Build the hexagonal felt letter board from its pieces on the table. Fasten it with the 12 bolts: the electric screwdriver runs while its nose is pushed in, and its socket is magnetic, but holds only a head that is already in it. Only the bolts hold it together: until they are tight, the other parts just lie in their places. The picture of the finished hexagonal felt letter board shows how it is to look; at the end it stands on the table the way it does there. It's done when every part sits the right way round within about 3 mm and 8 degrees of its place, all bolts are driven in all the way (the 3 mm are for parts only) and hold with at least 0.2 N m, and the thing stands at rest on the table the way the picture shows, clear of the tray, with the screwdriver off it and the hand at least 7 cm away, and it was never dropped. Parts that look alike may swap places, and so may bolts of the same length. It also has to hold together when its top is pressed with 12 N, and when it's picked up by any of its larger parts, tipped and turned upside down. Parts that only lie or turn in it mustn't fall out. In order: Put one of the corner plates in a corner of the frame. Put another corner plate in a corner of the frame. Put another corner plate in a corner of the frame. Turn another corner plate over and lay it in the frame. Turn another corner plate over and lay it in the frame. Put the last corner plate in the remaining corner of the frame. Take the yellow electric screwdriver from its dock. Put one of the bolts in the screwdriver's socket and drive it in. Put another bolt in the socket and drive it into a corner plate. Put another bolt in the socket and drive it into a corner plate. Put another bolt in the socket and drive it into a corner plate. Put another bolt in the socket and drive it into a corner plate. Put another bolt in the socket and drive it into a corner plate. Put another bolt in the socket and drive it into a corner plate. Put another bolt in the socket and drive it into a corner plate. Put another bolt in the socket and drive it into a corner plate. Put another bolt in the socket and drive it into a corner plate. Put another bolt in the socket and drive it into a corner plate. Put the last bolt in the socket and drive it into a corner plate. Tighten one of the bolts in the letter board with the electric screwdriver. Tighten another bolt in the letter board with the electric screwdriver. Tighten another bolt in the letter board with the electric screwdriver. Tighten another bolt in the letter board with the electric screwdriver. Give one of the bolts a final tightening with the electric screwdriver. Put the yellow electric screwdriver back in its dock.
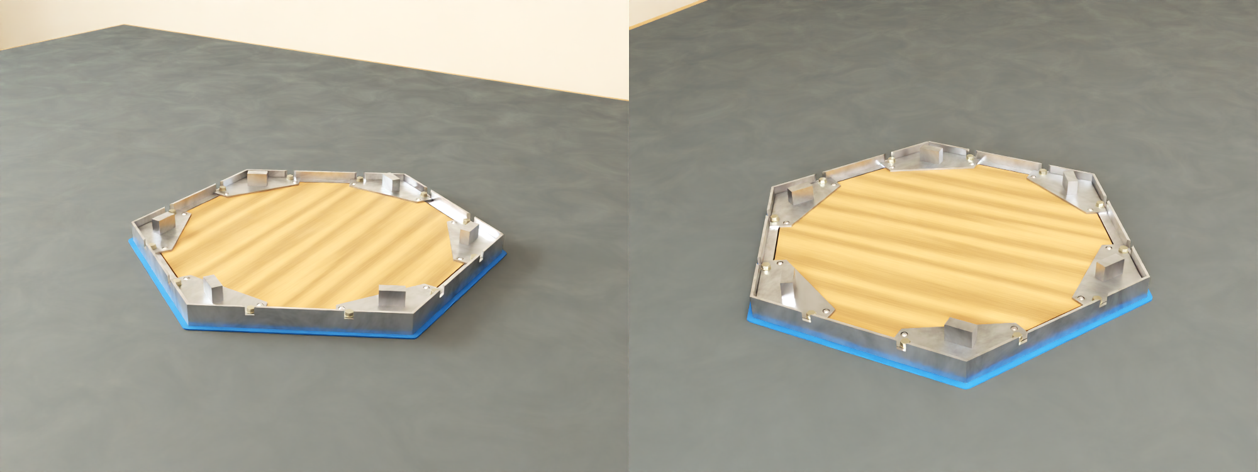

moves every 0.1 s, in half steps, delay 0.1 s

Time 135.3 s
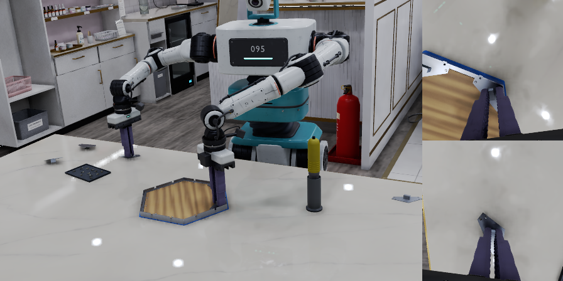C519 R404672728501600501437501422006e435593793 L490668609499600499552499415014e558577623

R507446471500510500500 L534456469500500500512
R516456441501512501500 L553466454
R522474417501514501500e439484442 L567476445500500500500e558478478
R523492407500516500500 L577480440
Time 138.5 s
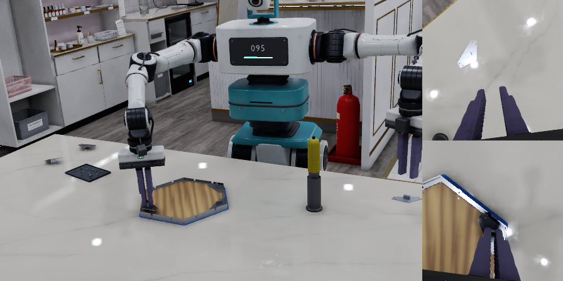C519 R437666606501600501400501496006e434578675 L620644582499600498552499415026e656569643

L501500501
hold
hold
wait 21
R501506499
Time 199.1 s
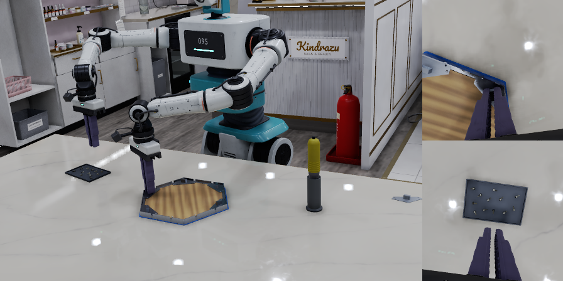C519 R381651702501600499425501567008e382566774 L435669630501600501448500585007e509593634

hold
L500502500
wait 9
L500502500500500500515
L500502500500500500507
hold
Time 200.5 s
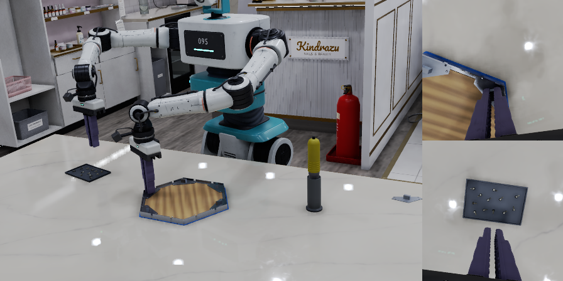C519 R381651702501600499425501567008e382566774 L435669630501600501448500585007e509593634

hold
hold
hold
hold
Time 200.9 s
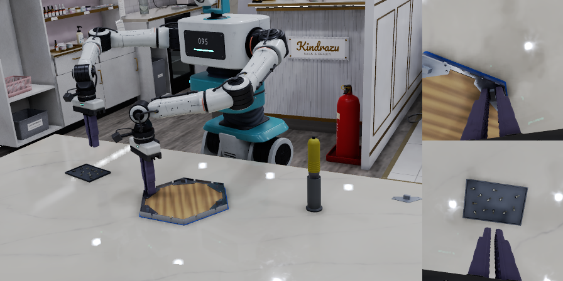C519 R381651702501600499425501567008e382566774 L435669630501600501448500585014e509593634

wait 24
L500494500
L501486499
L510472498500496500500
L525460499500492500512
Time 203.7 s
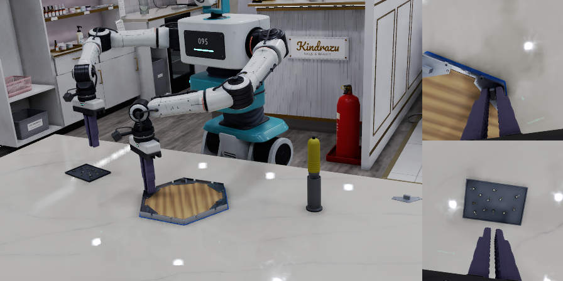C519 R381651702501600499425501567008e382566774 L435668630501600501448500585014e510593633

L551464498500488500500
L576478497500484500500
L592490497501480499500
L595496503501478499500
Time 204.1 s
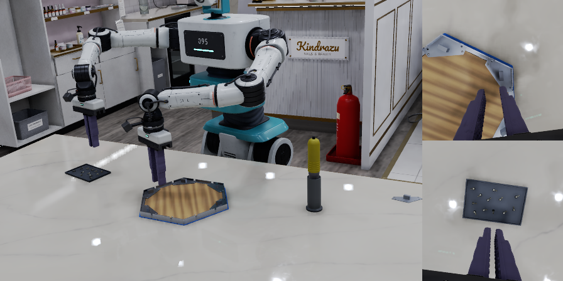C519 R381651702501600499425501567008e382566774 L446661630501600501441500581026e521591628

L595500506501476499500
L595498503501476499500
L596496502501476499500
L595498503501474499500e591482499
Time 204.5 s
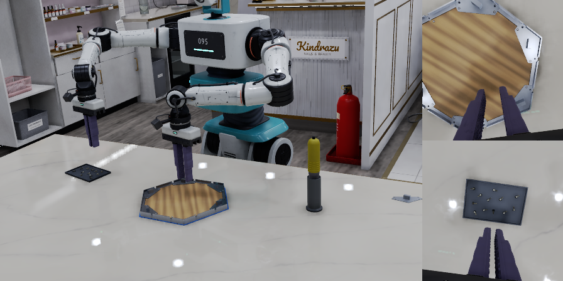C519 R381651702501600499425501567008e382566774 L467660630500600501428500569026e541590624

L595498503501474499500
L593496502501474499500
L595496503501474499500
L596496502501474499500
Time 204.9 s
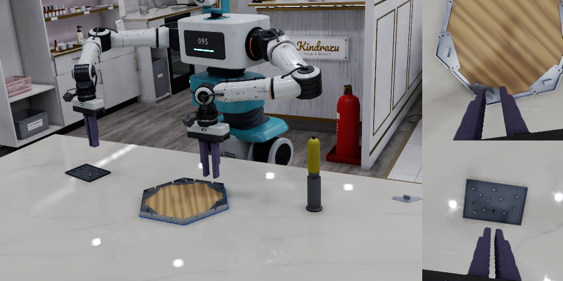C519 R381651702501600499425501567008e382566774 L489659631500600501415499553026e562586625

L599496499501474499500
L596496496501472499500
L596498496501472499500
L595500497501472499500
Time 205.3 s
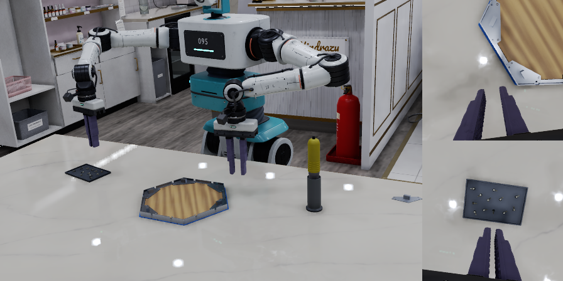C519 R381651702501600499425501567008e382566774 L511658631500600501406499535026e583580632

L593500499501472499500
L592498500501472499500
L591496499500472500500
L592496497500472500500
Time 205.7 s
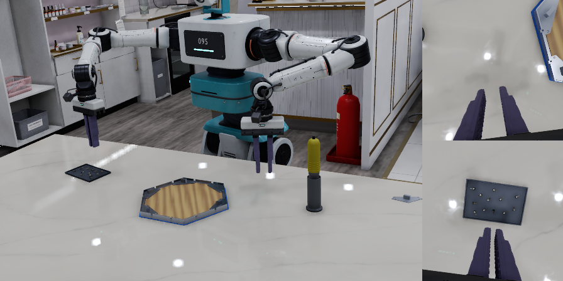C519 R381651702501600499425501567008e382566774 L532658631499600502401499514026e600569645

L593496496501472499500e549456574
L595496497501472499500
L596496496499472499500
L600498494499472499500
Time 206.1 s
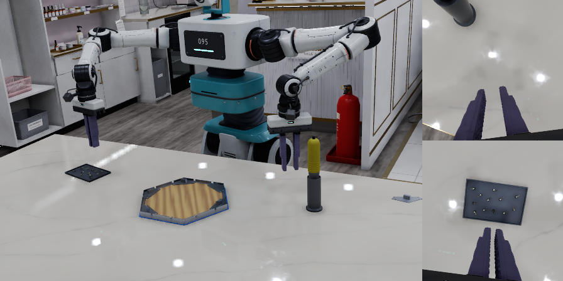C519 R381651702501600499425501567008e382566774 L553657631499600502400499492026e611559662

L597500486501472499500e520474561
L592500473501472499500
R500500500 L588502464500474500500
L586502457500474500500
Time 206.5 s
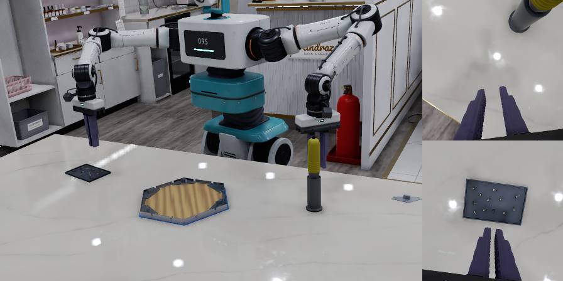C519 R381651702501600499425501567008e382566774 L574657628499600502404499471026e616552676

L583504454499474499500
L581506453500474497500e503512500
L581506453500474497500
L581506453500476500500
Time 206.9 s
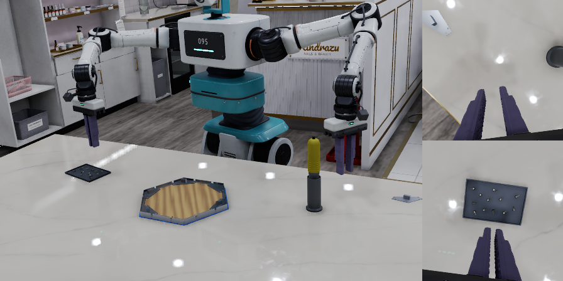C519 R381651702501600499425501567008e382566774 L593658619499600501412499453026e617552678

L581506453500476500500
L581506453499476499500
L580506451499478499500
L583506451499478499500
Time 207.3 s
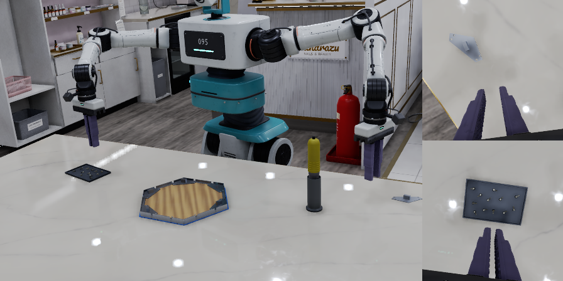C519 R381651702501600499425501567008e382566774 L611659609498600501422499437026e616556674

L576510456499480499500
L564518466500484497500
L546520480500488497500
L529518492499492499500
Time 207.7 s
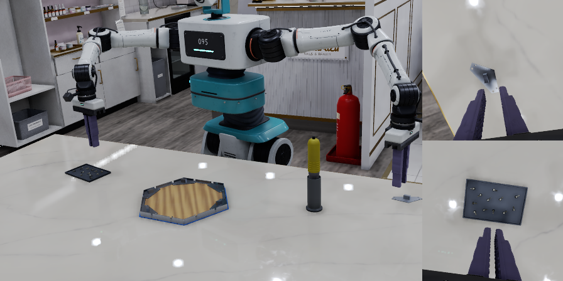C519 R381651702501600499425501567008e382566774 L627662601498600501432500426026e614562666

L515512498
hold
hold
hold
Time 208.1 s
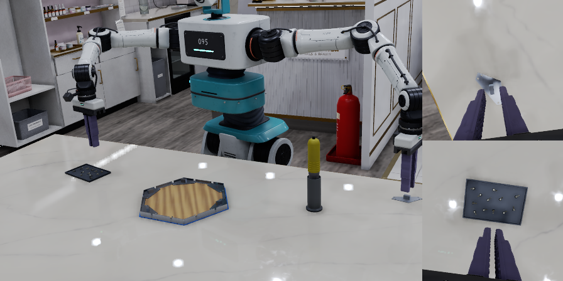C519 R381651702501600499425501567008e382566774 L631664600498600501435499424026e613564664

hold
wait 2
L500502500500500500494
L500508500
L501518501
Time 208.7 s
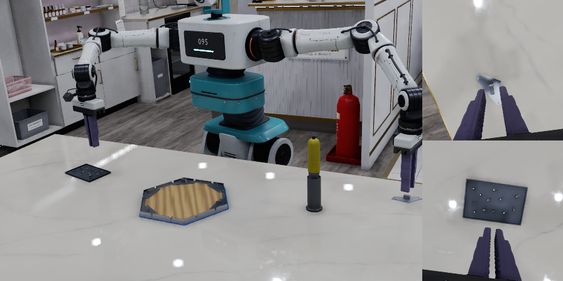C519 R381651702501600499425501567008e382566774 L631664600498600501435500424026e613563664

L501528501500498500504
L501532501
L501526501
L500516500
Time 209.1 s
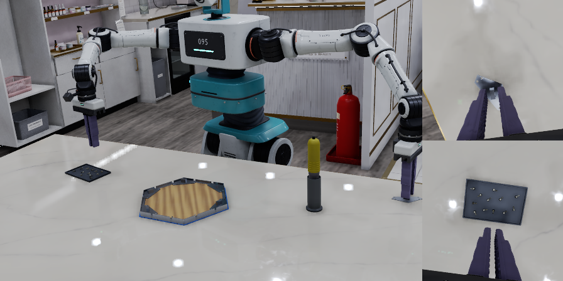C519 R381651702501600499425501567008e382566774 L631670600498600501436500424020e612565662

L500508500
hold
hold
L500498500500500500480
hold
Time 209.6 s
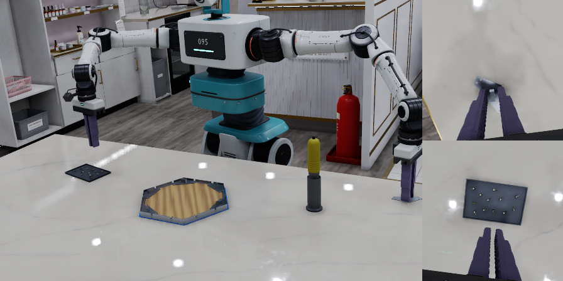C519 R381651702501600499425501567008e382566774 L631672600498600501436499423020e612566661

hold
hold
hold
hold
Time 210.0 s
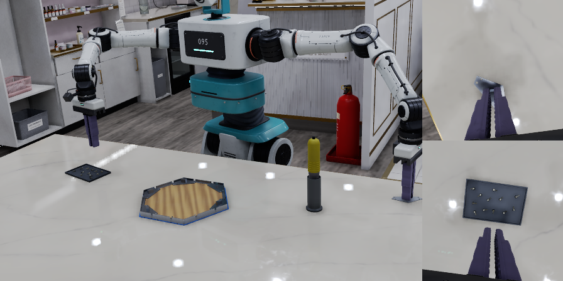C519 R381651702501600499425501567008e382566774 L631672600498600501436499423007e612566661

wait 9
L500494500
L500482500
L496464504
L488446508
